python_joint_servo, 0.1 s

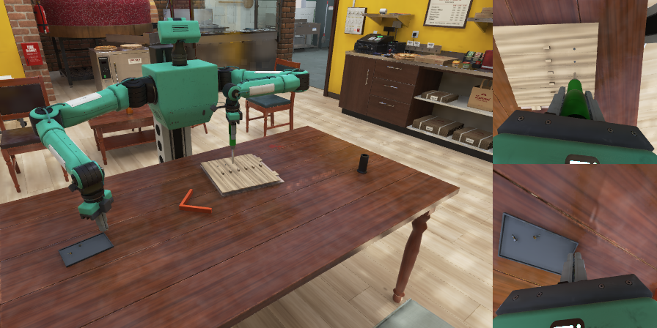R joints 78 72 -91 84 -89 77 -29, 571 -559 42, 0 5 -100, -65 76 4, 2. L joints 96 36 -92 136 94 -88 -14, 369 102 173, 0 0 -100, -92 38 0, 37. Torso joints 563. Base. Camera 1598 -678 747, -73 51 -45, 57 82 1
right.servo_j([1.366, 1.255, -1.587, 1.459, -1.557, 1.345, -0.508])
right.gripper.move(0.002)
left.servo_j([1.668, 0.635, -1.602, 2.365, 1.641, -1.533, -0.236])
left.gripper.move(0.037)
torso.move(0.563)
base.move(0.000, 0.000, 0.000)

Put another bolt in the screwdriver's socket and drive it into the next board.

right.servo_j([1.337, 1.268, -1.550, 1.506, -1.422, 1.339, -0.656])
right.gripper.move(0.000)
left.servo_j([1.698, 0.617, -1.570, 2.348, 1.694, -1.553, -0.234])
left.gripper.move(0.000)
